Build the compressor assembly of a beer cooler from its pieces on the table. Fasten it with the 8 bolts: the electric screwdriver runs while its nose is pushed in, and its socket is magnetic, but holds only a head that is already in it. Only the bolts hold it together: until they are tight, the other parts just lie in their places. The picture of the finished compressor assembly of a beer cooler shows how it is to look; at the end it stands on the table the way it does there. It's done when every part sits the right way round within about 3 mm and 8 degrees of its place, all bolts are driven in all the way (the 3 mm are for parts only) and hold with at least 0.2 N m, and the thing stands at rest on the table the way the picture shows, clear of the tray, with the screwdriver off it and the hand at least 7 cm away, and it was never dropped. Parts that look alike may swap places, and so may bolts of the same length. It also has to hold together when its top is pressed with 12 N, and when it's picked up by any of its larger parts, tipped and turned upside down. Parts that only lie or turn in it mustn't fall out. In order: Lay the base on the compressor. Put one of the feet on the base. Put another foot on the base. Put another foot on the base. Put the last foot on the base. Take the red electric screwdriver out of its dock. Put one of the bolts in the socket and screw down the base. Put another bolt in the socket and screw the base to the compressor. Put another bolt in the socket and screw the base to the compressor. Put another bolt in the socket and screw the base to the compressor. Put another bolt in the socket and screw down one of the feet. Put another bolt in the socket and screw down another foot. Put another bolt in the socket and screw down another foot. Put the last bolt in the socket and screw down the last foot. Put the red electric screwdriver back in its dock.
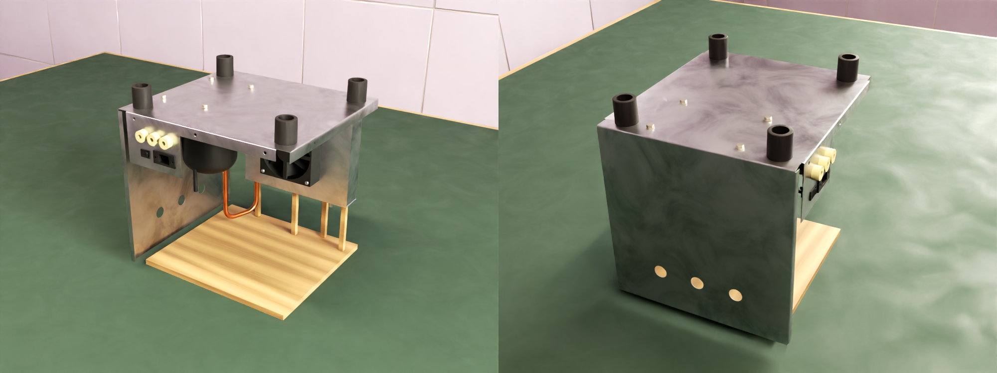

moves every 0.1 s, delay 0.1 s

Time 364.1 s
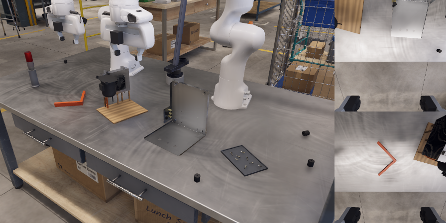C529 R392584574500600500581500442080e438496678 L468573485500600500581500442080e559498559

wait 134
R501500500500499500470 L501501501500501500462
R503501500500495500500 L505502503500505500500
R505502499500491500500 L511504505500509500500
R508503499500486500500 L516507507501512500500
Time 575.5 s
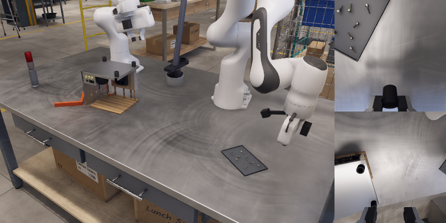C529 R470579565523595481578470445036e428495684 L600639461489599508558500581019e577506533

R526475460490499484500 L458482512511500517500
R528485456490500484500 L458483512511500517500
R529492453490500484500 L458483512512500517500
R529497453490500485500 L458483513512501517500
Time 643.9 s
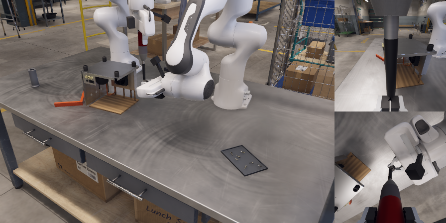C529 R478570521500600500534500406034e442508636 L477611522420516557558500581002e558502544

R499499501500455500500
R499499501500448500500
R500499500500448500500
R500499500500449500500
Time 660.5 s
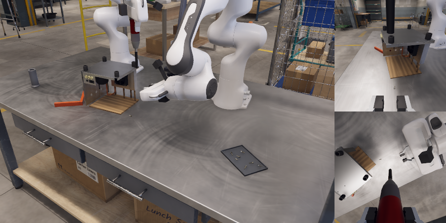C529 R469560529500600500542500409034e438503645 L480617519423527558561502579017e558503543

R458493533501492500500 L487534510488505486500
R457493533501493500500 L488534511488505486500
R458493533500493500500 L489534511488505486500
R459493534500492500500 L489534511487505486500
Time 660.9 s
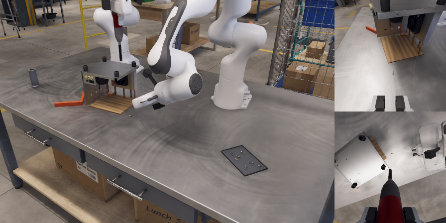C529 R451558543500600500552500415034e432497662 L475631523435550557567502574014e551505542

R459495534501492501500 L488534511487505486500
R459495534501492501500e486499534 L488532512489505487500
R459494532500492500500 L487527513491504490500
R459493531500492500500 L486520515494503493500e483511497
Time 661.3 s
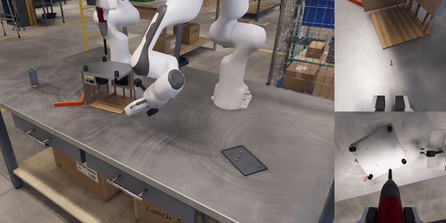C529 R433556558500600500563500422034e427495678 L470645527451570552573501568014e542510540

R458493531501492501500 L485514516496501496500
R458493532501492500500 L485510516
R458494532500492500500 L486506516
R459495532500492500500 L490504511
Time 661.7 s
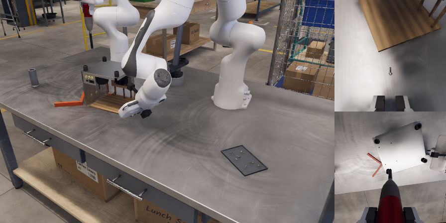C529 R416553572500600500572500431034e422497692 L464652534457576548575500566014e535514540

R460495532500493501500 L495502505
R465495528500494501500e493508523
R474495521501495501500
R485497512501497500500
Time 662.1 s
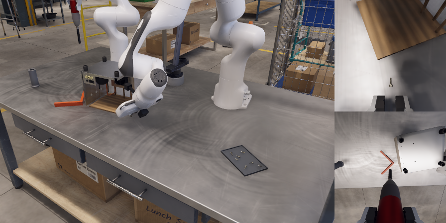C529 R399551586500600499580499440034e420500704 L461653537457577548575500566014e533515540

R494498505
hold
hold
hold
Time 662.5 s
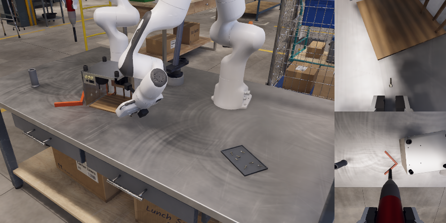C529 R395551589500600500581500442034e419501707 L461653537457577548575500566014e533515540

hold
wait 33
L500501501
L497504505500499500500
L493508509
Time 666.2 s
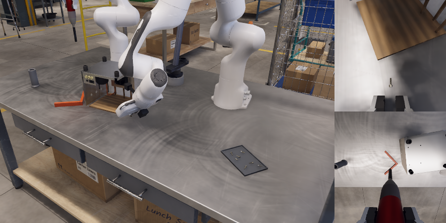C529 R395551589500600500581500442034e419501706 L461653537457577548575501566014e533515540

L491510510500498500500
L493509509
L496506505
L498504501
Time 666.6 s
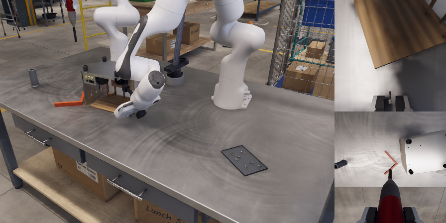C529 R395551589500600500581500442034e419501706 L458657541456576547574500568014e530518539

hold
L500502500
hold
L501501500
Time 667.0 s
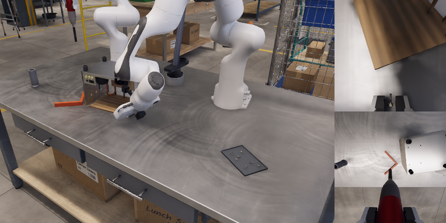C529 R395551589500600500581500442034e419501706 L458658541456577547574500568014e529519538

hold
L501501500
hold
L500501500
L500502500
hold
L500503500
hold
L500504501
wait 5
L500503501
L500502501
L500501500
L500500500
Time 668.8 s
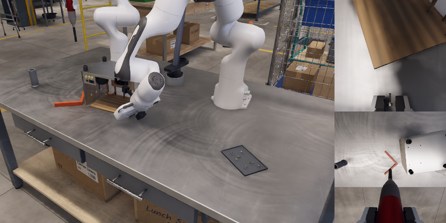C529 R395551589500600500581500442034e419501706 L458658541456577547573500568014e529519538

hold
hold
hold
hold
hold
hold
hold
L500499500
hold
L500499500
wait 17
L500500500500500500486
hold
hold
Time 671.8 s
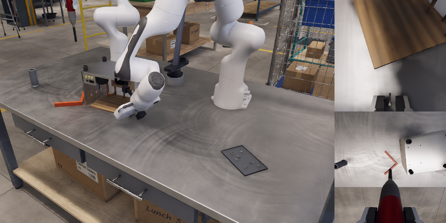C529 R395551589500600500581500442034e419501706 L458658541456577547574501568014e529519538

hold
hold
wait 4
L502499498
L506497496
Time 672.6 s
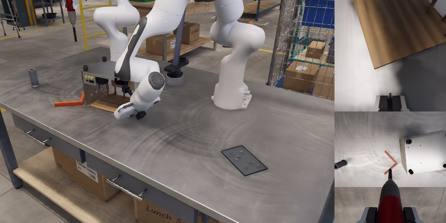C529 R395551589500600500581500442034e419501706 L458658541456577547574500568006e529519538

L512497491
L518498486
L522499484
L522499484
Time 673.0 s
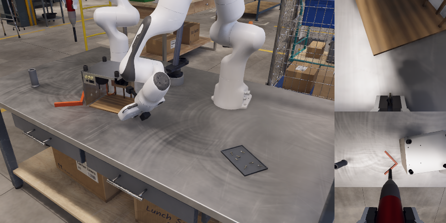C529 R395551589500600500581500442034e419501706 L464657536456577547573501568006e532517538

L522500484
L522500484
L521500485
L519500487
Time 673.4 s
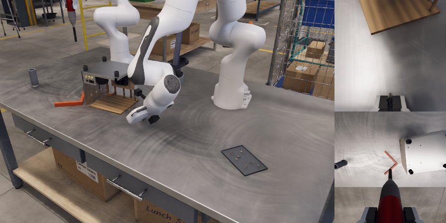C529 R395551589500600500581500442034e419501706 L474657530456577547574501568006e536515536

L513501491
L506502496
L502502499
L500502499
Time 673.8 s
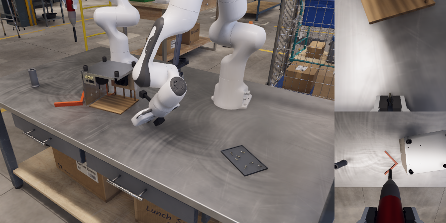C529 R395551589500600500581500442034e419501706 L478657526456576547574500568006e539515535

hold
L500501500
L500501500
hold
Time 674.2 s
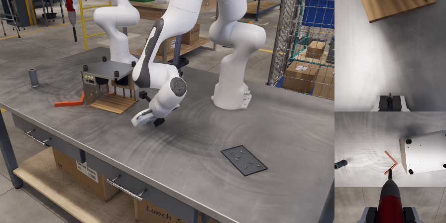C529 R395551589500600500581500442034e419501706 L478658526456577547574500568006e538515535

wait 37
L500500500500500500514
L500500500500500500508
hold
hold
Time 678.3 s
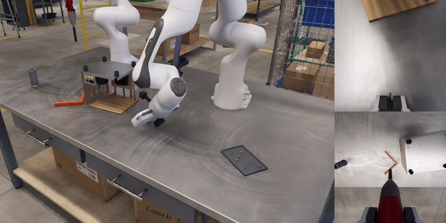C529 R395551589500600500581500442034e419501706 L478658526456577547574500568014e538515535

hold
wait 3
L500495500
L500484499
L498477496499502501495
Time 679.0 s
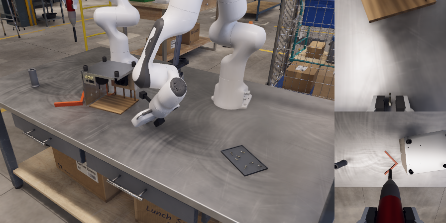C529 R395551589500600500581500442034e419501706 L478657526456577547573500568014e539515535

L495478490496508501500
L493484485493513502500
L490489481492515503500
L490492480492516503500
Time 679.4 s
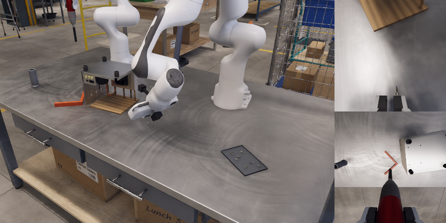C529 R395551589500600500581500442034e419501706 L476649522460578547580505560008e542510540

L490493480492516503500
L490493480492516503500
L491493481492516503500
L491493481492516503500
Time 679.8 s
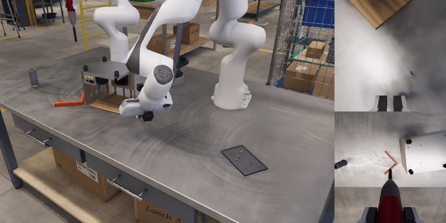C529 R395551589500600500581500442034e419501706 L472645514468582547592515537008e541511539

L490493482492516503500
L490493482493516503500
L491493483493516503500
L492494485493517503500
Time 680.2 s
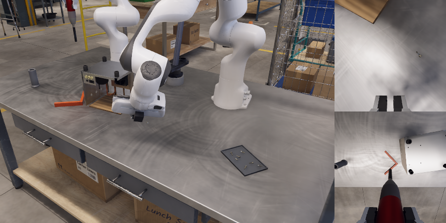C529 R395551589500600500581500442034e419501706 L468642506475586544597522511008e540512537

L493494486493517503500
L494495486494516503500
L494495487494516504500
L494495489494517504500
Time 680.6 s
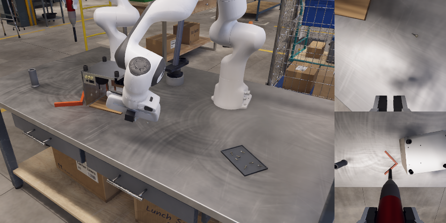C529 R395551589500600500581500442034e419501706 L465640499482589541595526484008e539514536

L494495490494517503500
L495496491494517503500
L497497493494517503500
L497497494494517503500
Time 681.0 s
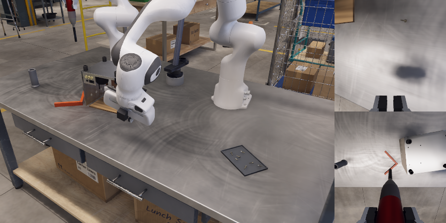C529 R395551589500600500581500442034e419501706 L462638495488592537586529457008e538515535

L497498496495517503500
L498498497495517503500
L499499498495517503500
L500499500495517502500
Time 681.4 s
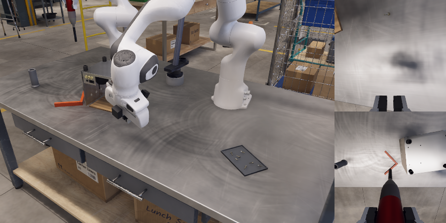C529 R395551589500600500581500442034e419501706 L461637493493594532570528434008e538515535

L501500501495517502500
L501500503495517503500
L502501504495517503500
L503502506495517502500
